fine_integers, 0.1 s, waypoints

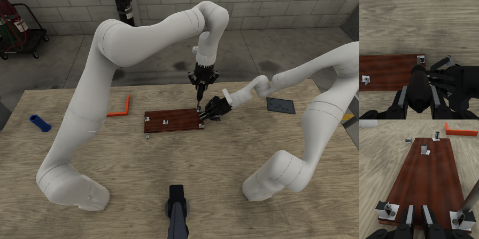R 433 -162 39, -15 86 -50, 98 17 0, 12. L 481 -136 211, 0 0 -100, 0 -100 0, 28. Camera -90 -4 813, 55 -3 -84, -5 -100 0
43271,-16236,3863,-14156,-16890,-8245,1230,48141,-13643,21104,-31369,-29,-40,2769

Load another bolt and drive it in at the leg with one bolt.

43291,-16172,3653,-14242,-16924,-8191,1172,47997,-13705,20672,-31521,18,-75,4
